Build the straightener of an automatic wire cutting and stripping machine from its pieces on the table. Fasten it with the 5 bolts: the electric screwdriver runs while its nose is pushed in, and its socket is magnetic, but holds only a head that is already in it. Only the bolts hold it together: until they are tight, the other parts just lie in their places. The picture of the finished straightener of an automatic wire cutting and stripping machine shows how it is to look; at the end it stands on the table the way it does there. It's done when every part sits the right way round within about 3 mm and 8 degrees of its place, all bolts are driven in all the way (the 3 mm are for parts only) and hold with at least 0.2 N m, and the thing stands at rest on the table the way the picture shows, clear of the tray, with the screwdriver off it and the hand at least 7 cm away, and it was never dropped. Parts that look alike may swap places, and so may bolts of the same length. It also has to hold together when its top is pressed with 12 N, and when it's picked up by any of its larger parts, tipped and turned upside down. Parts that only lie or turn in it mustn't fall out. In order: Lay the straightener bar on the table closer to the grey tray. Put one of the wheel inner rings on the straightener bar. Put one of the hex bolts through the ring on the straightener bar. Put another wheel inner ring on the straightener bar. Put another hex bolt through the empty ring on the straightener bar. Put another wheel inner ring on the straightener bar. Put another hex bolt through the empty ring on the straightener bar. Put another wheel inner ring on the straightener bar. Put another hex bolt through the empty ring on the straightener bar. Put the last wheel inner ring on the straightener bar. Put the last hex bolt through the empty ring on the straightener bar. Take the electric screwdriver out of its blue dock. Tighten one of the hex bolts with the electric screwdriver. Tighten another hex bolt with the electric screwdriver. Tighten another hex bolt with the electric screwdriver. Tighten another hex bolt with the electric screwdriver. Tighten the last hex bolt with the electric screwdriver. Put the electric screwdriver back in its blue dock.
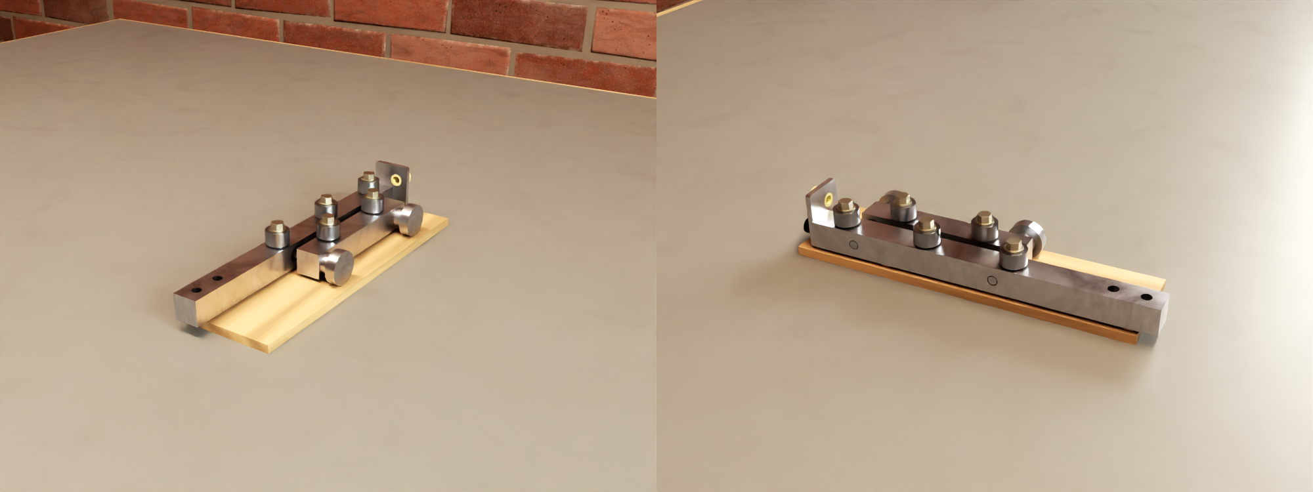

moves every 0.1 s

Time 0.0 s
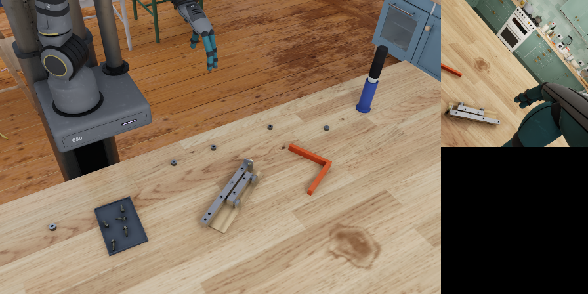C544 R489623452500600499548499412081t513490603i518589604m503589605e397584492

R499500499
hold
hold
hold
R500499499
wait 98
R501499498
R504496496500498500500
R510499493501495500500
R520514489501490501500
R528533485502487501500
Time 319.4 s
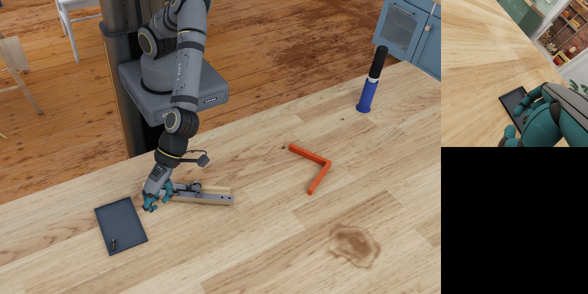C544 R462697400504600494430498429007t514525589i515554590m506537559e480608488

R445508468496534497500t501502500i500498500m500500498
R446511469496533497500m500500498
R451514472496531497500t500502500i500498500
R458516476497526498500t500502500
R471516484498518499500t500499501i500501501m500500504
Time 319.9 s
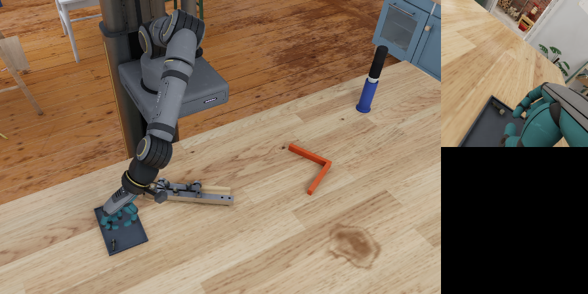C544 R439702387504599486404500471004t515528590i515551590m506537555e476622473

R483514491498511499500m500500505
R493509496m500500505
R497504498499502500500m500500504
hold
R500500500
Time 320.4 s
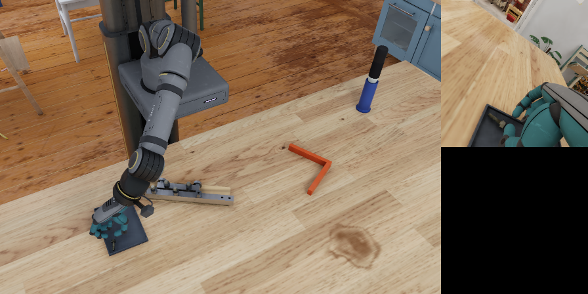C544 R434706384503599485402500481005t515526590i515553591m506536561e474628470

hold
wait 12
R500500499
R501500497
R502501495
R502501494500501500500
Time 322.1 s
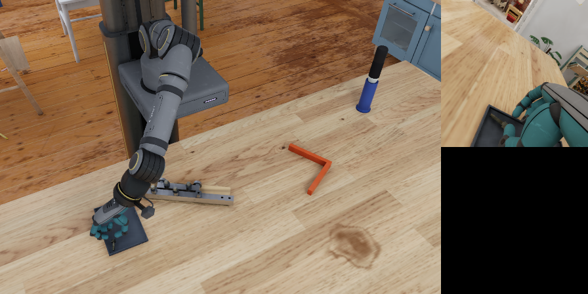C544 R435706383503599485402500481006t515526590i515553591m506536562e473628469

R502502494
R502503495
R502505496
R501505497500501500500
R501506498
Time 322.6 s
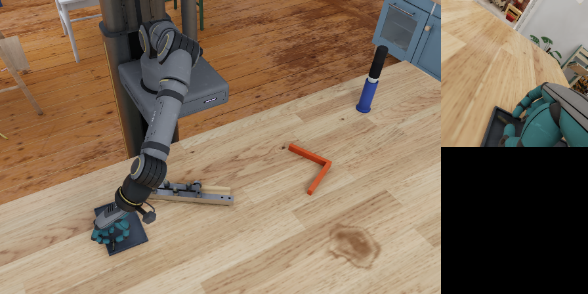C544 R436708381502599485402500482006t515526590i515553591m506536562e473631468

R500507499
R500506499
R500505499
R500504500
R500500500
hold
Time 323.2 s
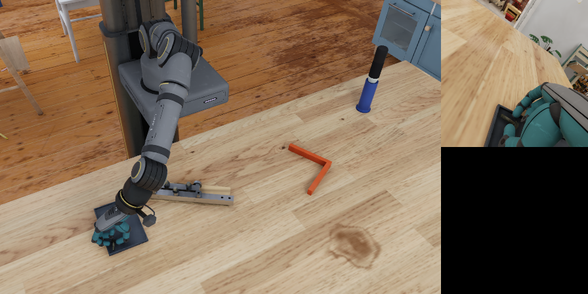C544 R435709381502599484402499482005t515526590i515552591m506536562e473633467

Ri499501501
Ri499501501
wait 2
R500500500
R502500500
R504500501
R507501501
R508502501i500500501
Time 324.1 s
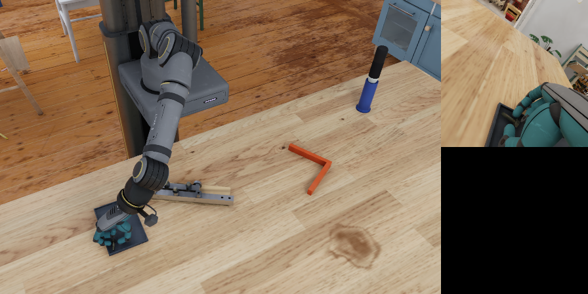C544 R437709381502599485402500482006t515526590i515553592m506537562e473633468

R508502501
R508501501i500499500
R507501502
R505500501i500499499
hold
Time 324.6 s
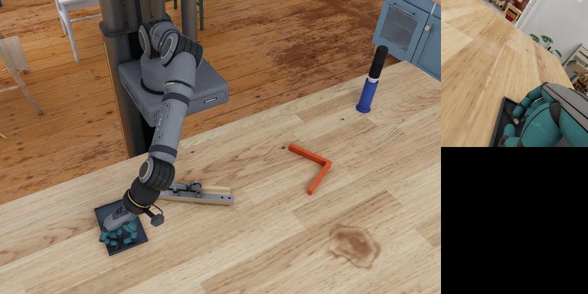C544 R440710382502599485402499482006t515526590i515553592m506537562e475633468

R499500499
R498500499
hold
hold
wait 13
R499500500500501500500
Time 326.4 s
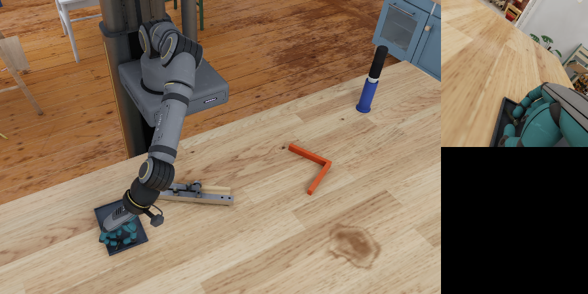C544 R439710382502599485402500482006t515526590i515553592m506537562e475633468

R500499500500505500500
R500499500500511500500
R500499499500515500500
R500499499500518500500
R500500498500519500500
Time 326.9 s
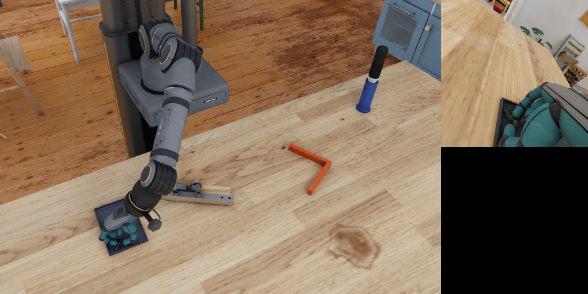C544 R439710382500599484400500497006t515526590i515553592m506537562e474637466

R499500498500519500500
R499500498500518500500
R499500499500517500500
R500500500500513500500
hold
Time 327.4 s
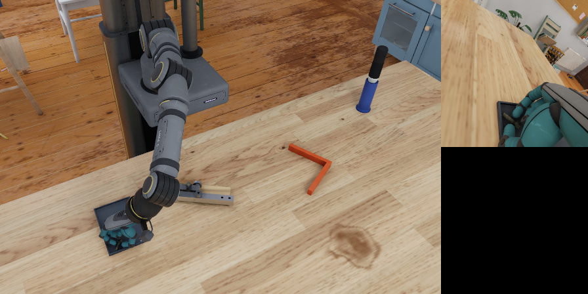C544 R439710381496599485402499522006t515526590i515553592m506537562e467648462

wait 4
Rt500499500
hold
R500501500
hold
hold
Rt500499501
hold
hold
Rt500500501i500499500
Rt500501500i500498499
Rt500503499i500496499m500500498
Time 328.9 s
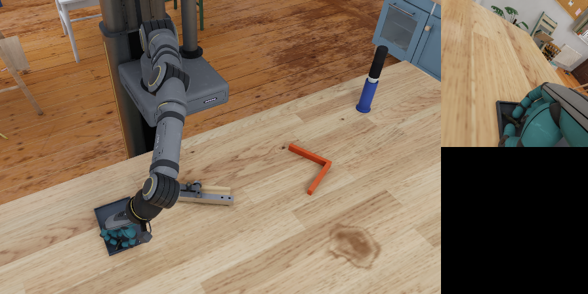C544 R439710381496599485403500524005t515527590i515552591m506536562e466650462

Rt501504498i501496498m500500497
Ri501496499
Rt500503499m500500497
Rm500500497
R500501500t500502500i500498500
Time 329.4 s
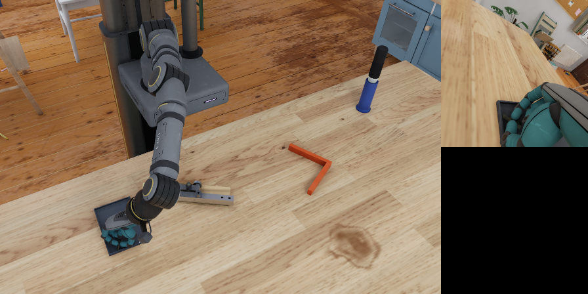C544 R439710381496599485403500524000t515531588i516547590m506537558e466650462

Rt500502500m500500497
R500501499t500503500i500498500
R499501499m500500497
Ri500498499
Rt500503500i500497499
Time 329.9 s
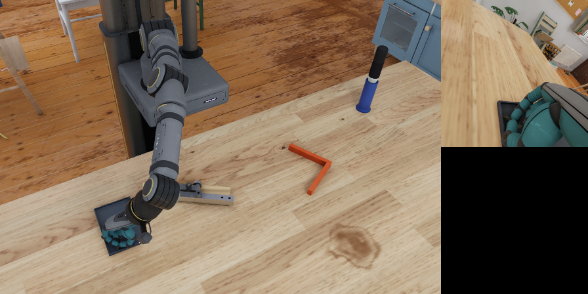C544 R439710381496599485403500524000t515532589i516546590m506537554e466651462

Rm500501499
Rm500501499
Rt501503499
hold
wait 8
R500498501
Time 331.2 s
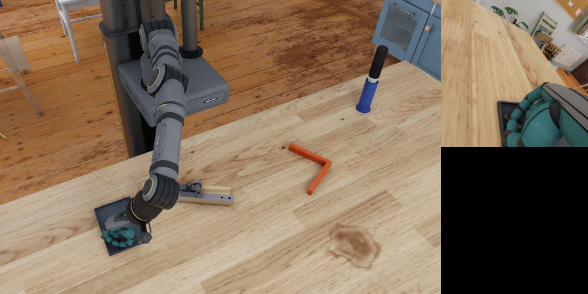C544 R439710381496599485403500524000t515533589i516546590m506538553e466651462

R501491501501499500500
R504484503504495501500
R511479507508489503500
R518479512513482505500t500503499i501497499
R523481515517477507500
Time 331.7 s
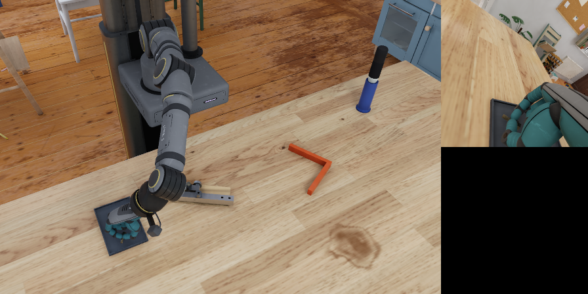C544 R443704384494600493401495511000t515533590i516546591m506538553e470645463

R526484518520474507500
R528486519521473508500t500504498i500496498e522477513
R529488519521473508500
R529489519521473508500
R530490519521473507500
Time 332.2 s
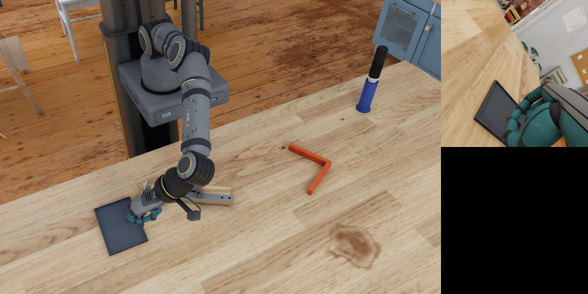C544 R452699391482597515404487474000t515533590i516546591m506538553e479636469

R530491520521473507500
R530492520521473507500
R530494521521473507500
R530494520521473507500
R530494521520473507500
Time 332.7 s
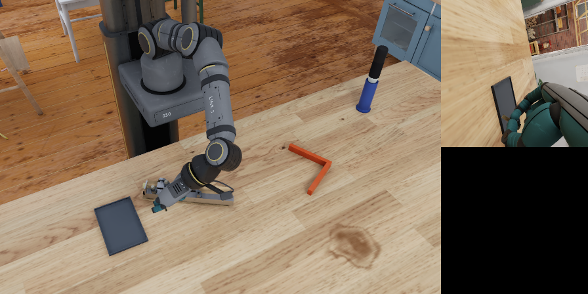C544 R464696400463587532423491437000t515533590i516546591m506538553e487629476

R529495520520472508500
R530496521520472508500
R529496521521473508500
R529498521521473507500
R528500520520474507500
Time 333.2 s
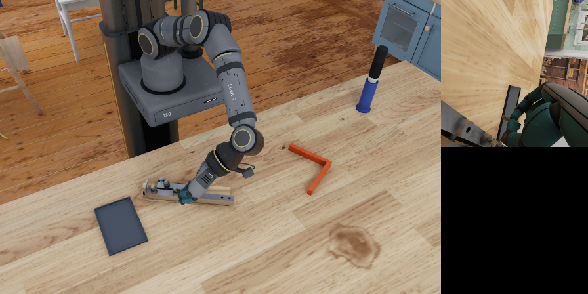C544 R477694409439570536457508410000t515533590i516546591m506538553e492623483

R526503519519476506500
R521506516516480505500
R515510511511486504500i501496498
R508511506507492502500
R504508503503496501500
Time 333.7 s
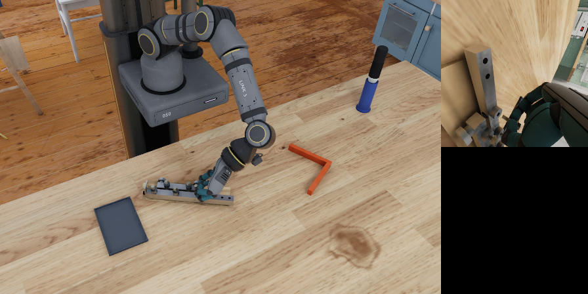C544 R484696414426560532477523405000t515533590i516546591m506538553e495622487

hold
hold
hold
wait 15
R498500499499500498500
R496501499499501495500
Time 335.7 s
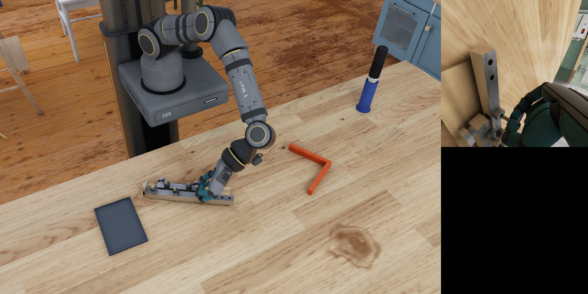C544 R484697414427560531478523405000t515533590i516546591m506538553e495622487

R496502498499501495500
R496502499
R498502499
R498501499499500501500
R498501499498500504500
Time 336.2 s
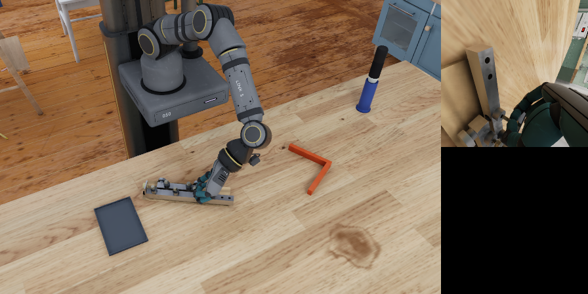C544 R483698414429563531478523405000t515533590i516546591m506538553e494621487

R499501500497500508500
R500501500496500511500
R501500500495500513500
R501501500495500514500
R501501501495500515500
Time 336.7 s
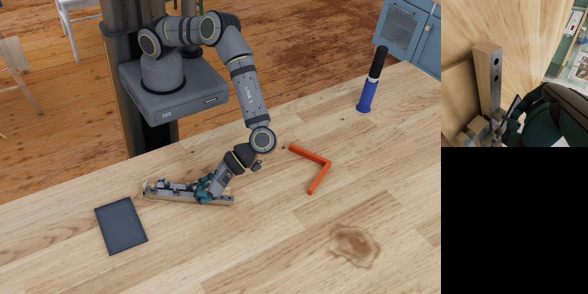C544 R483698414421554528476515404000t515533590i516545591m506538553e498626488

R502501501495500514500
R502501501495500514500
R502502500495500512500
R501502500495500512500
R501503500497500509500
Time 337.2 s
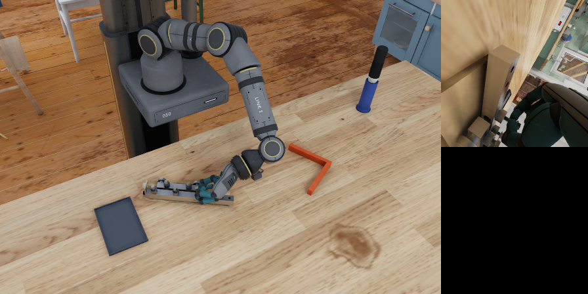C544 R483698414411539525474502404000t515533590i516545591m506538553e503634488

R501503500498500506500
R500503500
R500503500
hold
hold
